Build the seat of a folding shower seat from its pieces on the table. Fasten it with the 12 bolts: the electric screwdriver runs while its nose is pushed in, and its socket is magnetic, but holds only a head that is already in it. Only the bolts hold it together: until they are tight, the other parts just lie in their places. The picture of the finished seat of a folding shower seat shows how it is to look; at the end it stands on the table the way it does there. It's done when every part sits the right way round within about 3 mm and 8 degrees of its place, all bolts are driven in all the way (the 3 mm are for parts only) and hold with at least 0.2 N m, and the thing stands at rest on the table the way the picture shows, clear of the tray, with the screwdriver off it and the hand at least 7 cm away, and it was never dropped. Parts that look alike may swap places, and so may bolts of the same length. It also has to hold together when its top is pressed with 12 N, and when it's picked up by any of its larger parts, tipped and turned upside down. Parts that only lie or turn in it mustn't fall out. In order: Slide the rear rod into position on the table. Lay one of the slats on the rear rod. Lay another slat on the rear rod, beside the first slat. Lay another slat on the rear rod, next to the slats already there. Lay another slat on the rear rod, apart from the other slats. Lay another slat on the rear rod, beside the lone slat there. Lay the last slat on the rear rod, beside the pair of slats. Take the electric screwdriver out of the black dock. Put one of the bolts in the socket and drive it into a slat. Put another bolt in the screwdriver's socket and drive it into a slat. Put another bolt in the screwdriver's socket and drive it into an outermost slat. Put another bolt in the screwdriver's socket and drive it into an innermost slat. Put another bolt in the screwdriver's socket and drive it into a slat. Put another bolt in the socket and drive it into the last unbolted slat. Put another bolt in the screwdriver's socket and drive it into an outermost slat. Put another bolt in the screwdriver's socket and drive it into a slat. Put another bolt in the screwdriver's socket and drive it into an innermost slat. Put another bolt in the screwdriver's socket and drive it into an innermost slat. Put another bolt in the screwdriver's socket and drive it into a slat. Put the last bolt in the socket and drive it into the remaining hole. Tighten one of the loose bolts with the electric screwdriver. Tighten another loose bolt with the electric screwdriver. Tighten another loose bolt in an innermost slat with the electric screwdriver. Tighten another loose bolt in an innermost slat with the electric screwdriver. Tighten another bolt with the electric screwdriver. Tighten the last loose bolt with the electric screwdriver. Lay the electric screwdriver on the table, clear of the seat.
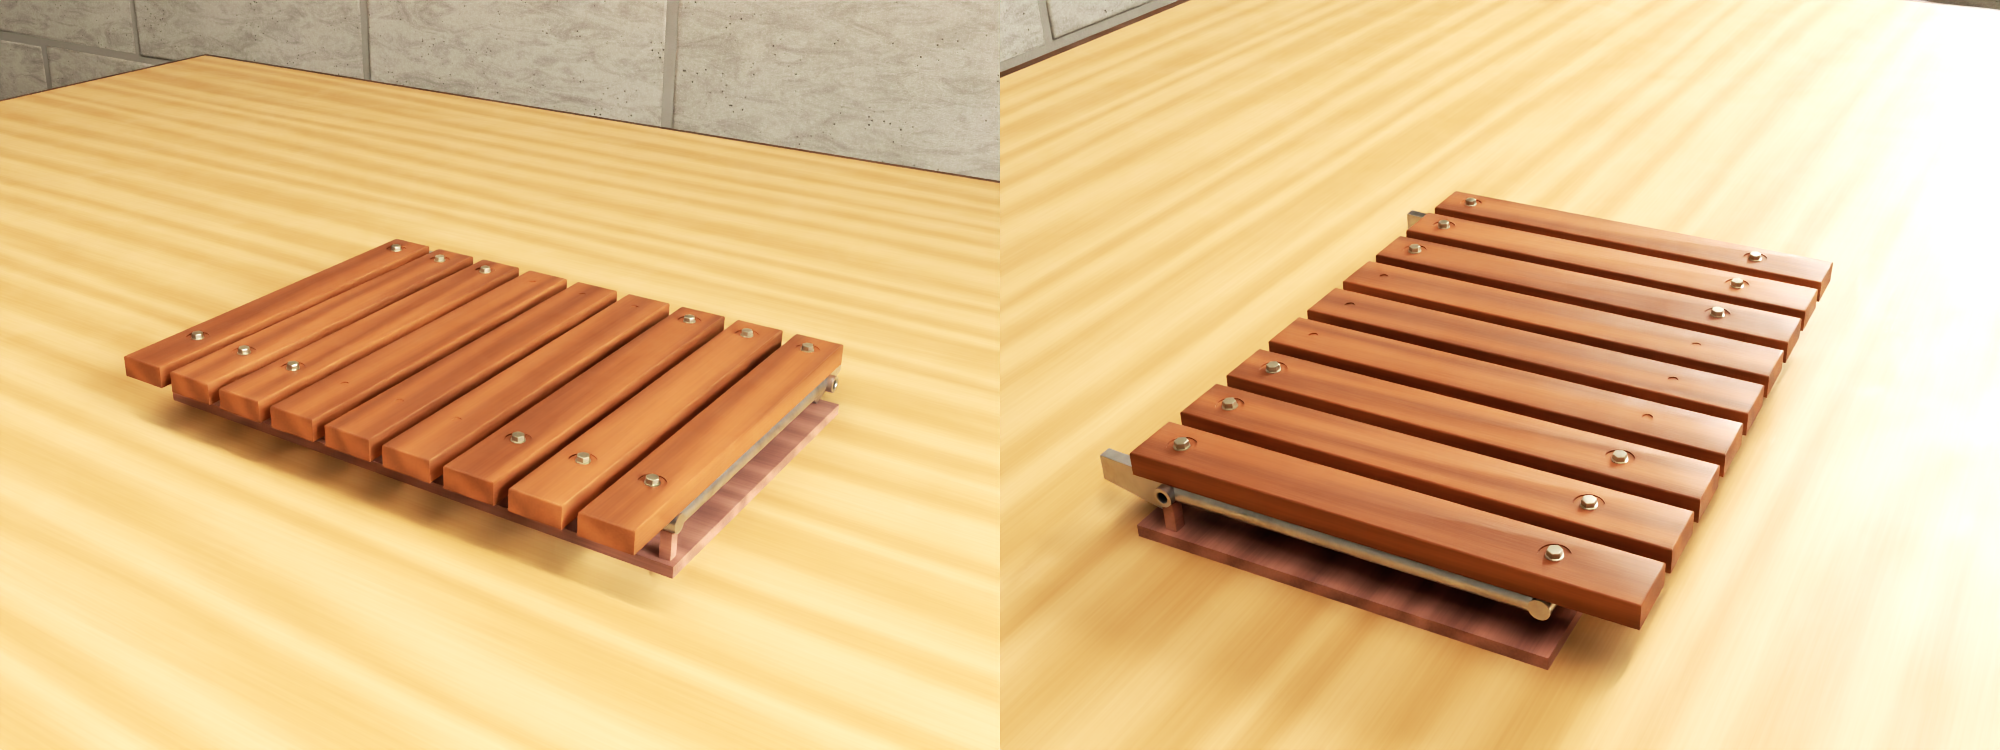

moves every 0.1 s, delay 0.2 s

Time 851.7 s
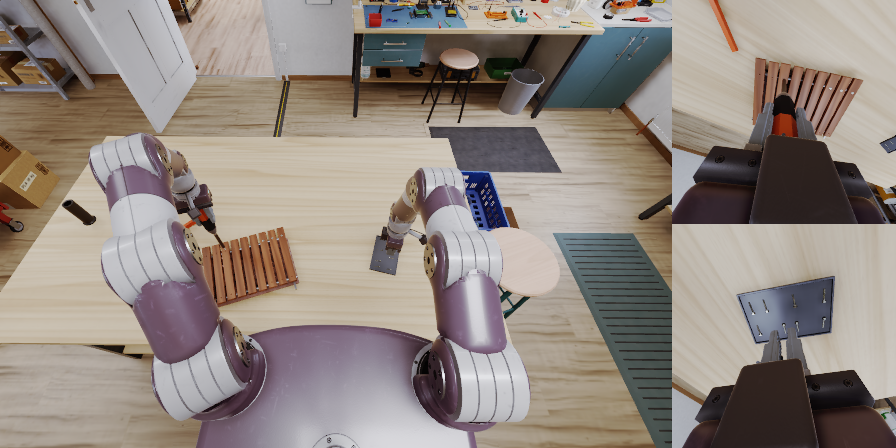C556 R548726370500600500525500597012e548606338 L400683374500600498595500531031e422580327

hold
hold
hold
hold
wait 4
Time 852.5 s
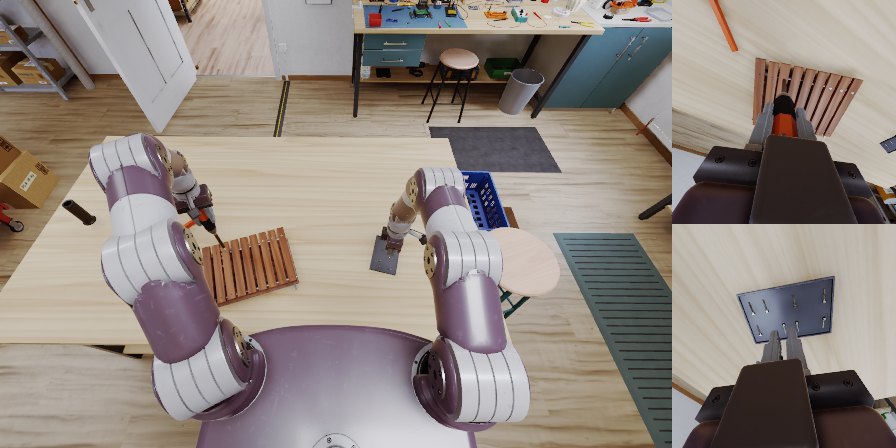C556 R548726370500600500525500597012e548606338 L400683374500600498595500531031e422580327

L501499498
L500500497
L500500497
L500500497
L501500498
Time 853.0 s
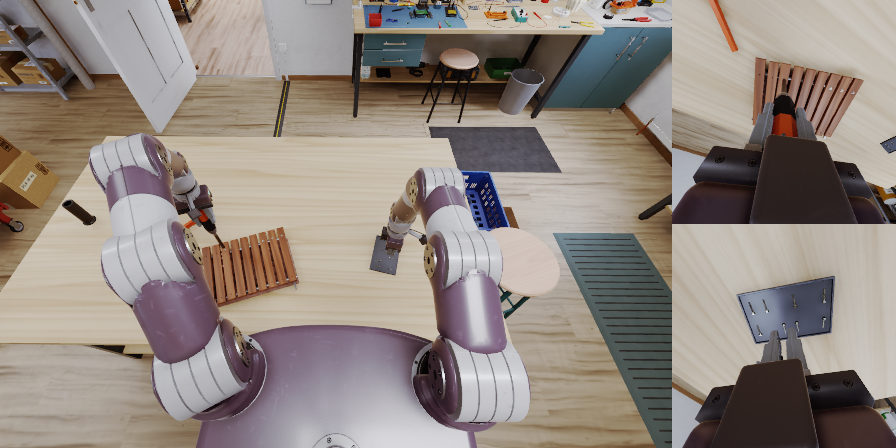C556 R548726370500600500525500597012e548606338 L399684373500600499595500531031e422580327

L501500499
L501501499
L501502498
L501502498
